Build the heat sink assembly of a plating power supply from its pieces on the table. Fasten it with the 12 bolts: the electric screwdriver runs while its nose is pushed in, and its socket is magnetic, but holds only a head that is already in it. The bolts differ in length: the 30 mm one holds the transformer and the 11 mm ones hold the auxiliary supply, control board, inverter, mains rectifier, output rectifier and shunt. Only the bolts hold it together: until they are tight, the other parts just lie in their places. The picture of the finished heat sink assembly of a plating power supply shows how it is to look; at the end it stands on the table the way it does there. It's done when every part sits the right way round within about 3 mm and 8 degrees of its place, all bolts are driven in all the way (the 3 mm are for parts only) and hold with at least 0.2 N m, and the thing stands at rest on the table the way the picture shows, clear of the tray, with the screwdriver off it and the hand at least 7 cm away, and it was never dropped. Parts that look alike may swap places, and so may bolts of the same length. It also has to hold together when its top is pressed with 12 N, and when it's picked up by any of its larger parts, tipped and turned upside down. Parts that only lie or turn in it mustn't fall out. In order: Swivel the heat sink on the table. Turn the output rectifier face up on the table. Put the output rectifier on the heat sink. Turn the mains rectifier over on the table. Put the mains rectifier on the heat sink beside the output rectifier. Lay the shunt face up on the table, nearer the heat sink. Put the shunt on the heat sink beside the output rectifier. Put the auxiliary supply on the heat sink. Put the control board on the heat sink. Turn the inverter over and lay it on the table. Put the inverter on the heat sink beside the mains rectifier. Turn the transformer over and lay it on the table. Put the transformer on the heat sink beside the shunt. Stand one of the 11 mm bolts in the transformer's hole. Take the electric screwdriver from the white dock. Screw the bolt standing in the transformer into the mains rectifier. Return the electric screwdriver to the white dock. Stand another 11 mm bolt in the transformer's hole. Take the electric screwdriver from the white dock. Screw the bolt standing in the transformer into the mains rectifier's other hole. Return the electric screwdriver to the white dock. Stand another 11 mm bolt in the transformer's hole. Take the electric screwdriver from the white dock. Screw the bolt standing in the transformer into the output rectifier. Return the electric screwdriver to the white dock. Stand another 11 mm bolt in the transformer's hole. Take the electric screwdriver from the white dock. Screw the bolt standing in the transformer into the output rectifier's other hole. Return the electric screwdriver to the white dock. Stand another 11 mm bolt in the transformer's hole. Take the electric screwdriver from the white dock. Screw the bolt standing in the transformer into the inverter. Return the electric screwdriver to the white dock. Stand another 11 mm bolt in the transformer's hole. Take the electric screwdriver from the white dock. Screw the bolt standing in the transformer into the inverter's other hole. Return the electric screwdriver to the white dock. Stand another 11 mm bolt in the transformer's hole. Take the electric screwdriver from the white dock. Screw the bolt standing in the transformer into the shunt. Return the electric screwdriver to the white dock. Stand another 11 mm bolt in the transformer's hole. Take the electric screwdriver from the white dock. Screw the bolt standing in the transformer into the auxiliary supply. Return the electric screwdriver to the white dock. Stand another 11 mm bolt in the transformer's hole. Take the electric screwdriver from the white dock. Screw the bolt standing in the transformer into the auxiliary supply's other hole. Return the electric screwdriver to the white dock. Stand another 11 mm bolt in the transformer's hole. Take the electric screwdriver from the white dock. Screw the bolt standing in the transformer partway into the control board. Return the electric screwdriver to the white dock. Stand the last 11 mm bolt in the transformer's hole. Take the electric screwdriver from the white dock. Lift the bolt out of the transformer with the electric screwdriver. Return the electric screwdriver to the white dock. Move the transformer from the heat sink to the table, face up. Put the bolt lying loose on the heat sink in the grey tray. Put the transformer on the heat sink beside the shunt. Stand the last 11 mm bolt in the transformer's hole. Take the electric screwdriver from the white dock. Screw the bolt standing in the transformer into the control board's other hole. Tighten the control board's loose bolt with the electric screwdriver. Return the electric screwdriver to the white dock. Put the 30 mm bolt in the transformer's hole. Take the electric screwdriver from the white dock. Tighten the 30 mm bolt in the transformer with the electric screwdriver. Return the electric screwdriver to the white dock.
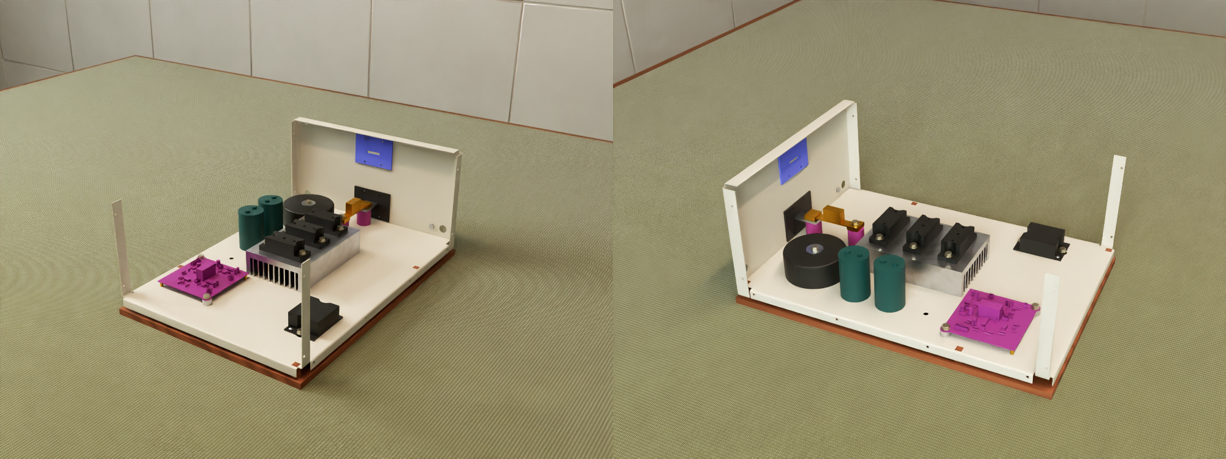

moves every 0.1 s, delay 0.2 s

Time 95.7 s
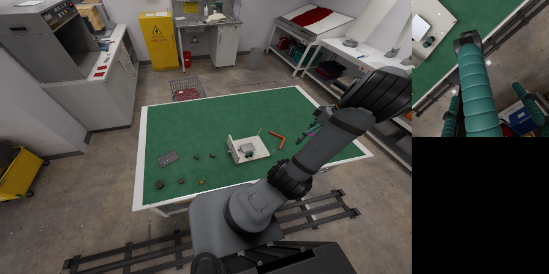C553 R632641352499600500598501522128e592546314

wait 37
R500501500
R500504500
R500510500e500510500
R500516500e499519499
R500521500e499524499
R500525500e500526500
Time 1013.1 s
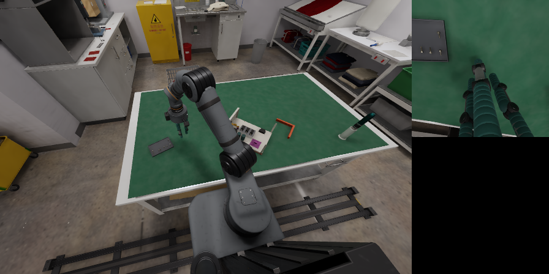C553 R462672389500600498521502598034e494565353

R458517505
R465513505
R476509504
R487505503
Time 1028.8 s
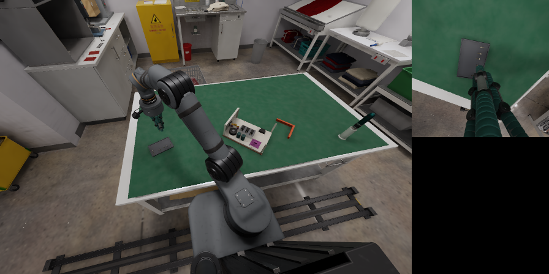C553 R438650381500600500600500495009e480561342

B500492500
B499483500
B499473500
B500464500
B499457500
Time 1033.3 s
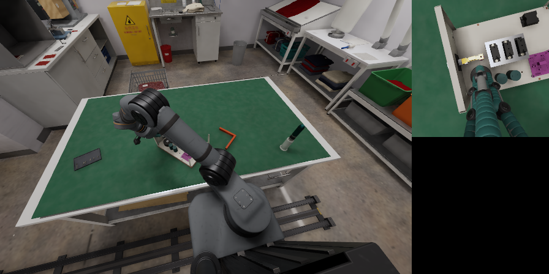C553 R440666381529587541596474488009e461567329

R499507501517499490500
R500504500510500494500
hold
hold
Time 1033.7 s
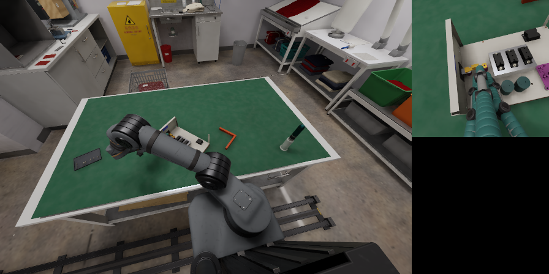C553 R440671381545558568588459477009e445583320

hold
hold
hold
hold
hold
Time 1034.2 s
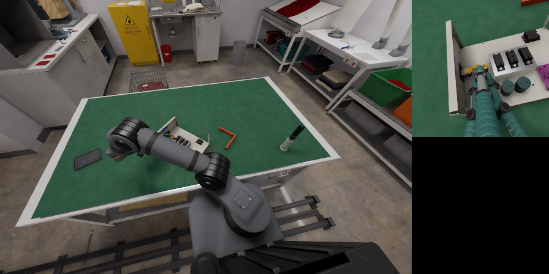C553 R440671382546556569588459476009e444585319

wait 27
R500501500501500499500
R500502499503500498500
R499503499505499497500
R499503499505499497500
R499504499505500497500
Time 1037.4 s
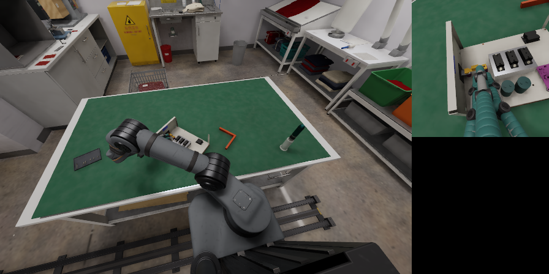C553 R440672381547553571587458474009e443587319

R499504499506500496500
R499504498506499496500
R499504498505499497500
R499503499505500497500
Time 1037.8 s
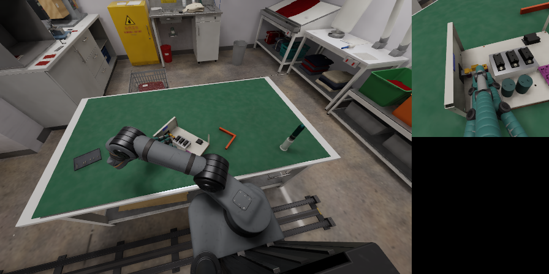C553 R440673381549544575585455471009e439593316

R499503499505500497500
R498504499504500497500
R500504499503500498500
R500503500
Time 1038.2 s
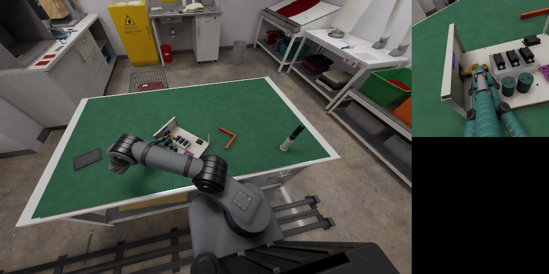C553 R440675380551536578583453468009e437600314

R500502500
R500502500
hold
R500501500
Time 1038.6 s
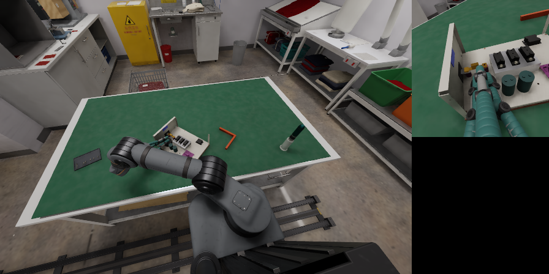C553 R439676380551534579582453467009e436603314

R500501500
R500501500
R500501500
R500501500
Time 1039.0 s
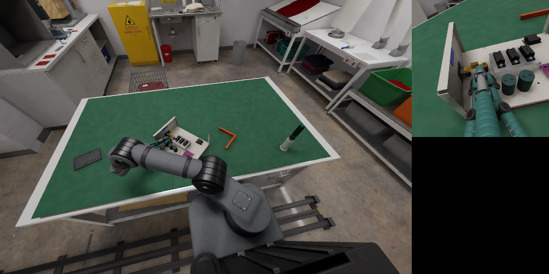C553 R439676380551534579582453467009e436604314

R500501500
hold
R500500500
hold
hold
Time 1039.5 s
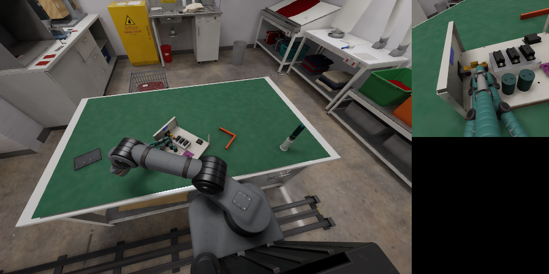C553 R439677380551534579582453467009e436604314

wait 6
R500499500
R500498501
hold
R501499501
hold
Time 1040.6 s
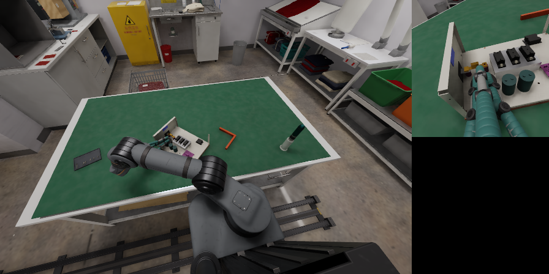C553 R439676380551534579582453467009e436604314

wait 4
R500501500
hold
R499501500
hold
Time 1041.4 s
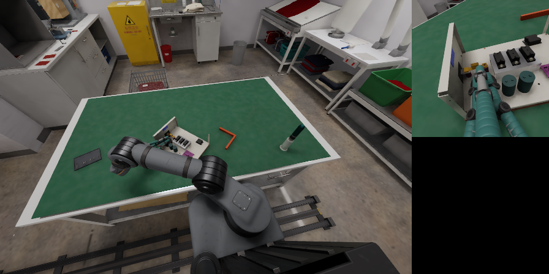C553 R440676381551534579582453467009e436603314

R500501500
hold
R500501500
R500500500
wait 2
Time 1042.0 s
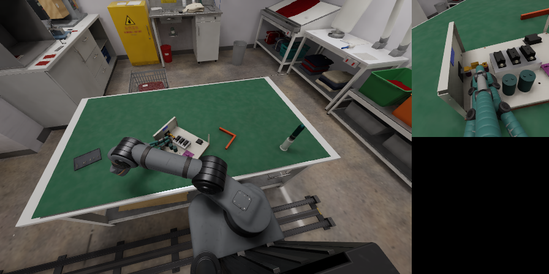C553 R439677381551534579582453467009e436604314

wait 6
R500498500
hold
R499499499
R499500498
hold
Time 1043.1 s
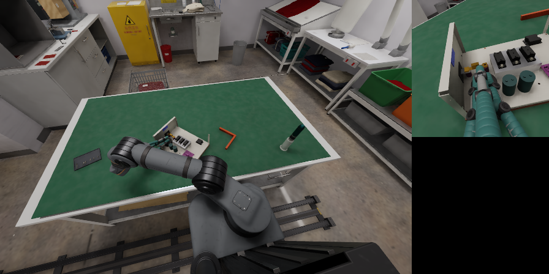C553 R439676381551534579582453467009e436603314

hold
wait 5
R500501500
hold
R500501500
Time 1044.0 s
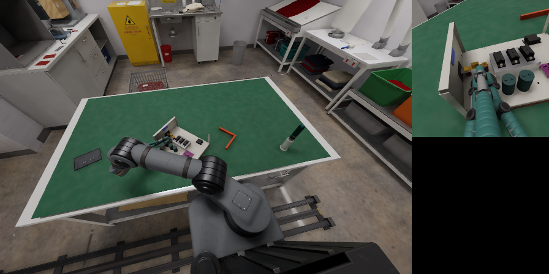C553 R439676380551534579582453467009e436603313

R500501500
R500501500
R500501500
R500502500
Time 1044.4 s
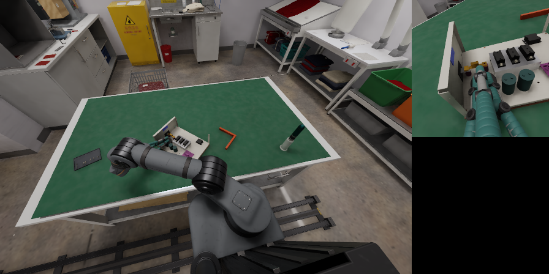C553 R439677380551534579582453467009e436604313

hold
R500501500
R500501500
hold
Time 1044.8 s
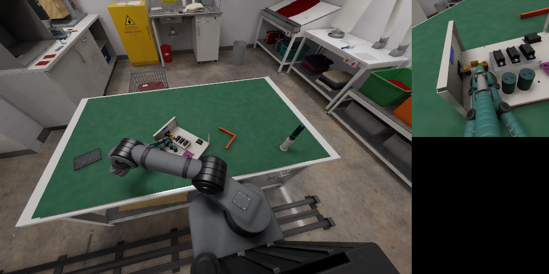C553 R439677380551534579582453467009e435605313

hold
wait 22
R500500500500500500514
R500500500500500500505
hold
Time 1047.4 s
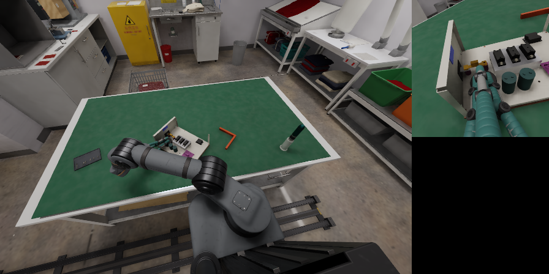C553 R439677380551534579582453467009e435605313

hold
hold
hold
hold
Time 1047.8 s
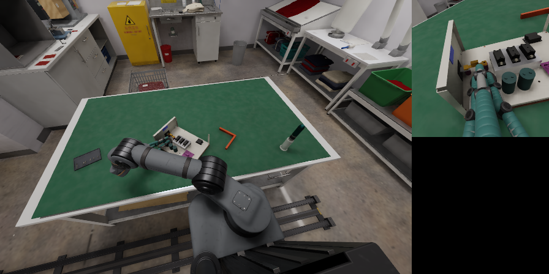C553 R439677380551534579582453467014e435605313

R500499499
R499498499
R499496498
R498493497500500500506
R498487496
R500480496499500501540
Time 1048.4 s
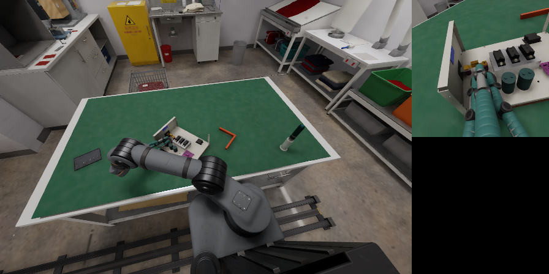C553 R439676380551534579582453467014e435604313

R506472496497500502540
R513466497495500503536
R520462498493501504500
R526460499492501505500
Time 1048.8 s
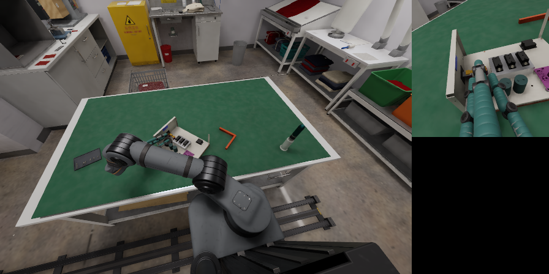C553 R439668378550537578583454469035e438594312

R528458500491501505500
R529457500491501505500
R528458500491501505500
R528459500490501505500
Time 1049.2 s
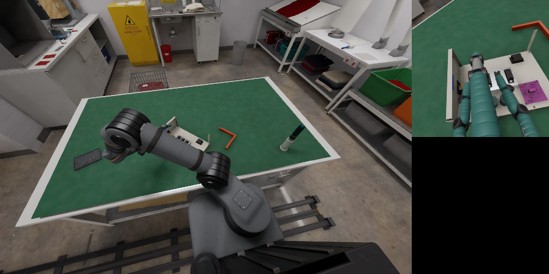C553 R450651377546550573587457475062e452569314

R530461499490501506500
R534466499489501506500
R538475499487501507500
R542486499485502508500
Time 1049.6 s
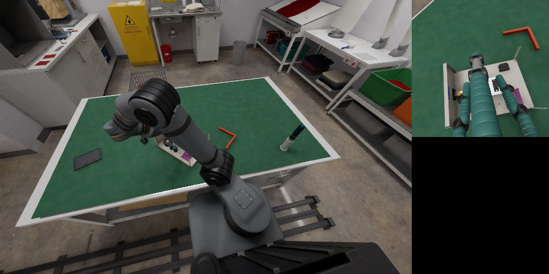C553 R462633377540564565591462481061e477549315

R548494499484501509500
R551499498483501510500
R551501498482501511500
R550502499482501511500
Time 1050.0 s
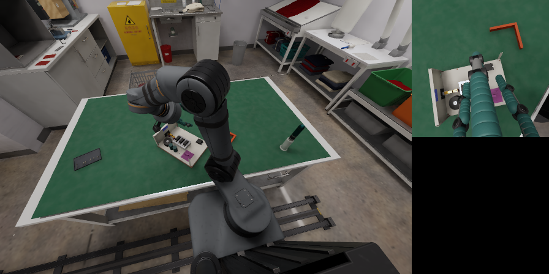C553 R481626376531581549595471488061e505541315

R550501499483500511500
R551500499484500510500
R551500498487500508500
R551501499489500506500
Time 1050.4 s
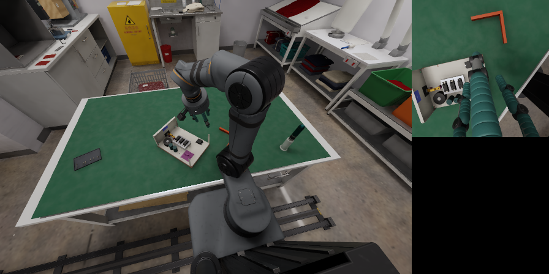C553 R503626375516595525599485494062e528539314

R551500499492500504500
R552500499495500503500
R552500499496500502500
R551500499496501501500
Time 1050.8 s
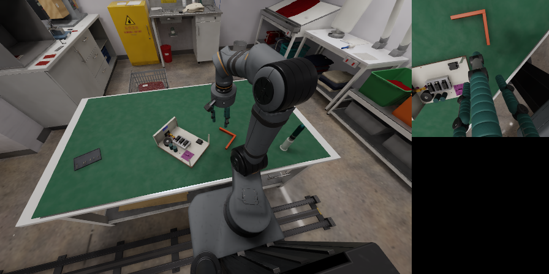C553 R525626375505599509600495496061e541539314

R551500500496501501500
R552500500497500501500
R552500499497500501500
R552500499498500501500
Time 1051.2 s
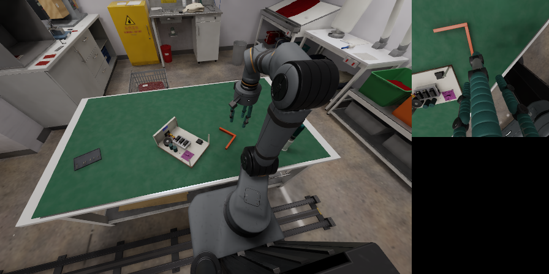C553 R547626374501600503600499495061e550539315

R552500500
R552500500499500500500
R552500500
R552500501
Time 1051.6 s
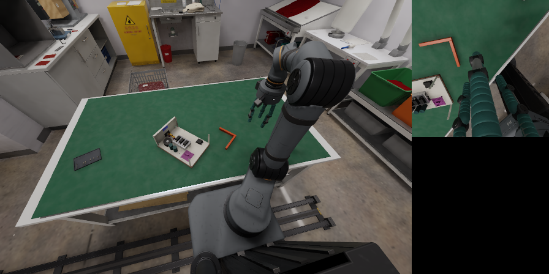C553 R570626374499600500600501496062e560540318

R553500500
R553501500
R553501500
R552500500
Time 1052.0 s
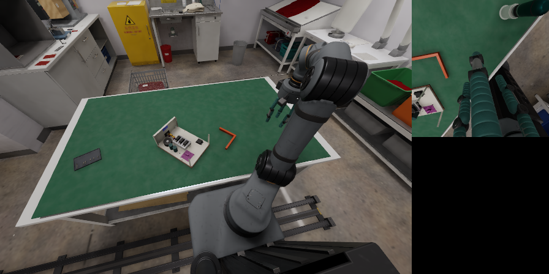C553 R593626375498600499600502496061e571542322

R551500500
R548502500
R541506500
R531510500
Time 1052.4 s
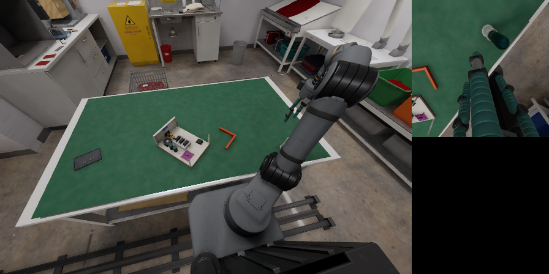C553 R613626375498600499600502496061e584547327

R518511500
R507509501
R501505500
R500501500
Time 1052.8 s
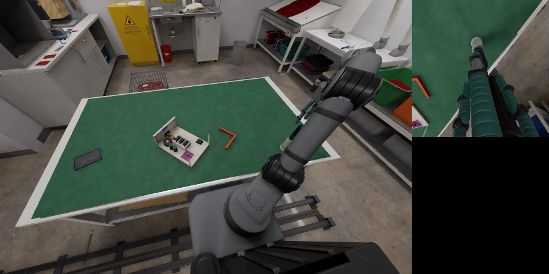C553 R630630375498600499600502496061e593552330

hold
hold
hold
hold
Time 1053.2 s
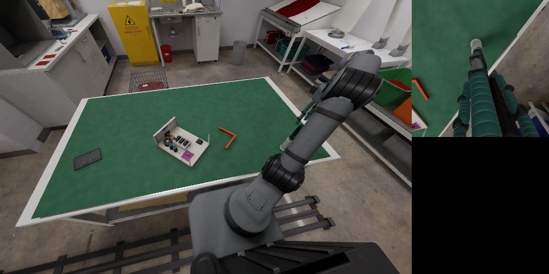C553 R631631375499600500600501496062e593552330

hold
R500502500500500500495
R500505500
R500511500
R500519500501500500500
R500526499
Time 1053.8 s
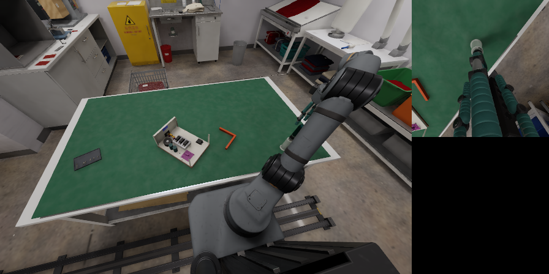C553 R631632375499600500600501496056e593552330

R500532499
R500536500
R500535500
R500530500
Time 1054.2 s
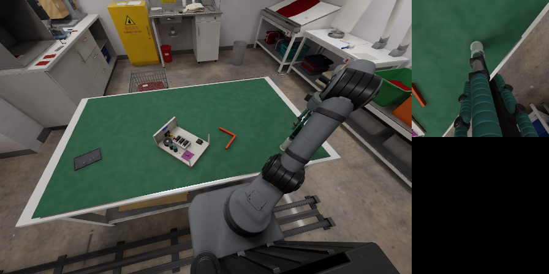C553 R631643375499600500600501496056e595553331

R500523500
R500516500
R500509500
R500504500500500500460
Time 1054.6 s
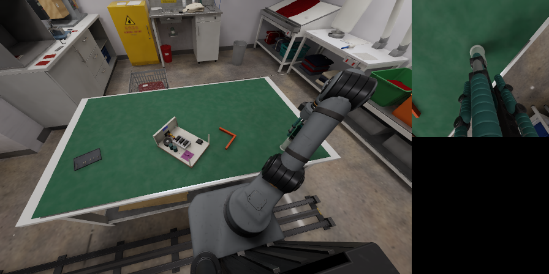C553 R631655375499600500600501496057e597556334

R500502500500500500460
R500502500500500500460
R500501500500500500460
R500500500500500500462
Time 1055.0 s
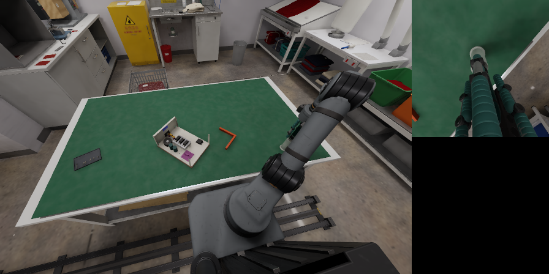C553 R631659375499600500600501495047e598557335

hold
hold
hold
hold
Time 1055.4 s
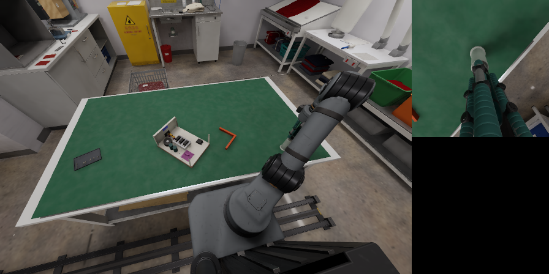C553 R631660375499600500600501495030e598557335

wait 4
R501499500
R501497500
R501493500
R500487500
